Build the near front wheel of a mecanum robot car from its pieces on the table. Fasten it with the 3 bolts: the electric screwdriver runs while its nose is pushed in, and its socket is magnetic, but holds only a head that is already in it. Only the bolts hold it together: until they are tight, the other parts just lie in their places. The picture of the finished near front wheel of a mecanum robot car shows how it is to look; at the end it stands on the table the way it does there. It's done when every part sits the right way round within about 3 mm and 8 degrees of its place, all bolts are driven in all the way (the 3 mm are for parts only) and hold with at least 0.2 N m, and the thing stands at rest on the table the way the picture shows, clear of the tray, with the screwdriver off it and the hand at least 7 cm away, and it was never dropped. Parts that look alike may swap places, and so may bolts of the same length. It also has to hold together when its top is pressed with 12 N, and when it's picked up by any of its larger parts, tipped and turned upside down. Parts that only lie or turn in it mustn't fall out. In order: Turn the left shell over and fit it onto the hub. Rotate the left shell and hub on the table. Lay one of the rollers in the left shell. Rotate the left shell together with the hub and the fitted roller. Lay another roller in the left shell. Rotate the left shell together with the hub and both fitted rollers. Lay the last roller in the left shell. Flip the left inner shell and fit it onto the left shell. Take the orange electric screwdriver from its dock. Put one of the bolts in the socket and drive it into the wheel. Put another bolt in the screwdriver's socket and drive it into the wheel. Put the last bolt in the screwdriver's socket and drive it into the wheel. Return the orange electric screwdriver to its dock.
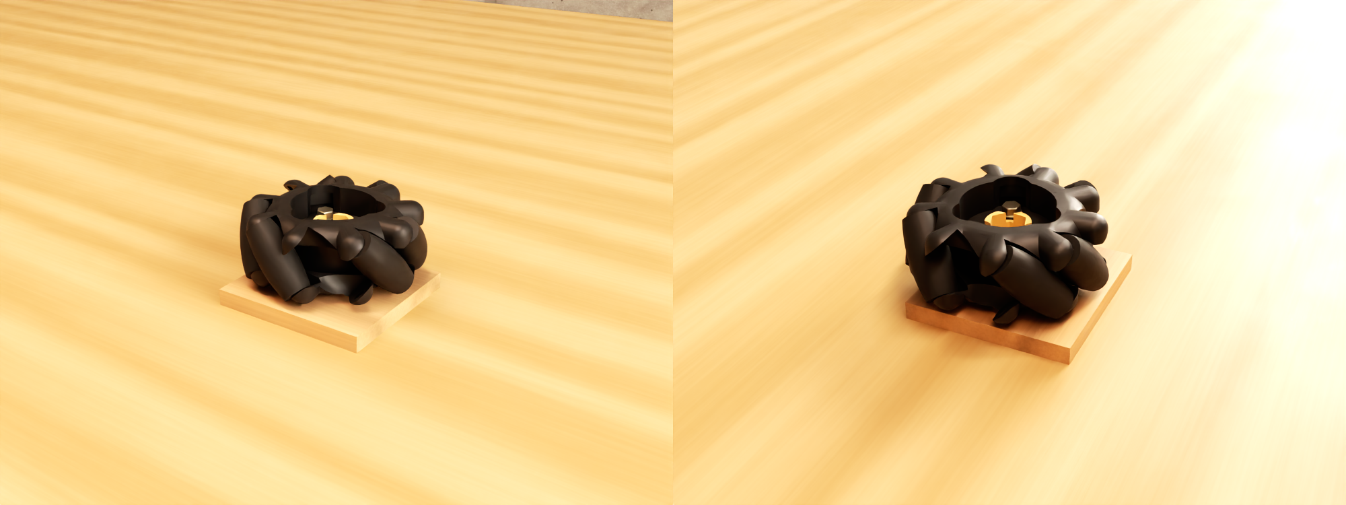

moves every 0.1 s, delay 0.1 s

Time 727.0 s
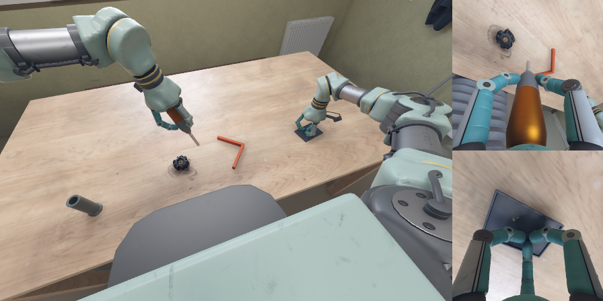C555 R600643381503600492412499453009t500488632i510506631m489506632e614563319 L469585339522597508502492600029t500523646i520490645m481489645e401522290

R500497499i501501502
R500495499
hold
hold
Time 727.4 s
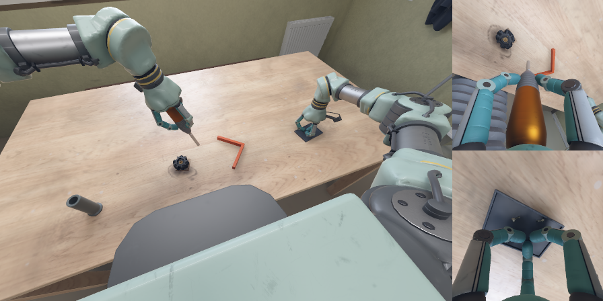C555 R600643381503600492412499453009t500488633i511506633m489506632e614564319 L469585339522597508502492600029t500523646i520490645m481489645e401522290

hold
hold
hold
Rt500502500i498499500m501499500
Rt500505500i495497500m504498500 Lm525518482
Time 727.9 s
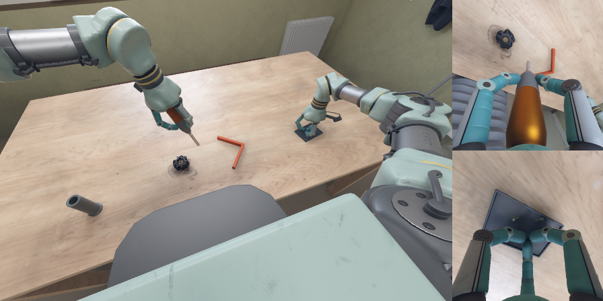C555 R600642381503600492412499453009t500488633i511506633m489506632e614563319 L469585339522597508502492600029t500523646i520490645m481489645e401522290

hold
Rt500505500i495497500m504498500
Rt500505500i496498499m504497500
R499499498t500501500i498499499m501499500
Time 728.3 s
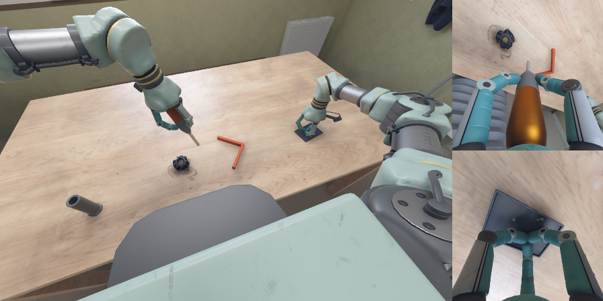C555 R600643381503600492412499453000t500492633i507504634m492505633e614563319 L469585339522597508502492600029t500523646i520490645m480489645e401522290

Rt500503497i495497496m504498497
R499500498t500504496i493496494m506496495
Rt500506495i491495493m507496494
hold
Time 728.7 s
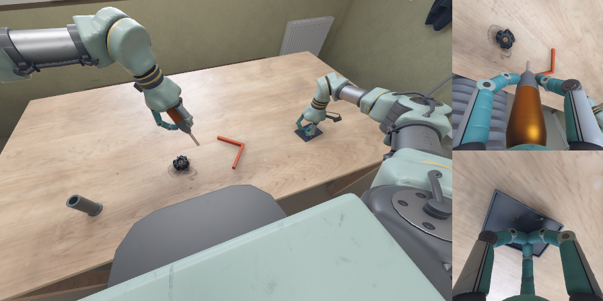C555 R600643381503600492412499453000t500493632i506504633m494504632e614563319 L469585339522597508502492600029t500523646i520490645m480489645e401522290

hold
Rt500504498i494496496m505497497
Rt500503498i495497496m504498497
hold
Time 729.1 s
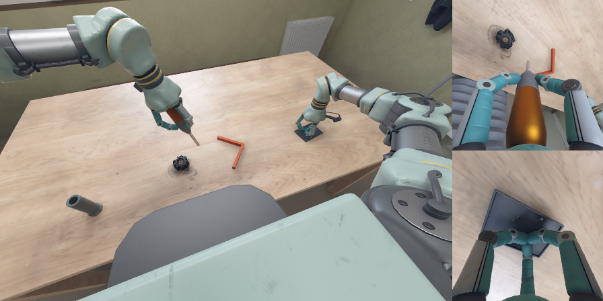C555 R600643381503600492412499453000t500493632i506504633m494504632e614564319 L469585339522597508502492600029t500523646i520490645m480489645e401522290

Rt500504498i494497496m505497497
Rt500504497i493496495m505497496
R500497499t500505497m506496496
R500495499i492495494m507496495
